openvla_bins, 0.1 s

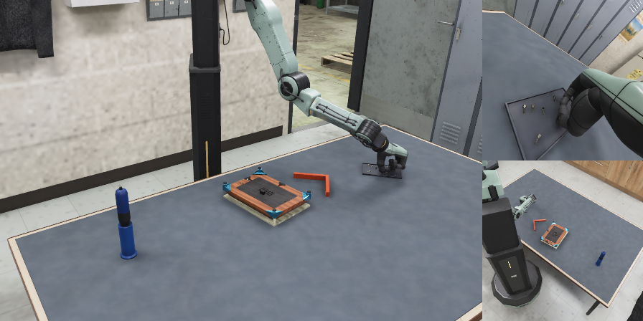R 580 45 1803, 10 84 53, 92 -29 28, 0, tips 22 47 129, 25 62 131, 8 53 82, -14 50 73. Base. Camera 836, 1 -90 -44

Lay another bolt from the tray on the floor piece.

128 125 128 128 128 128 0 128 128 128 128 128 128 128 128 128 128 128 128 128 128 128
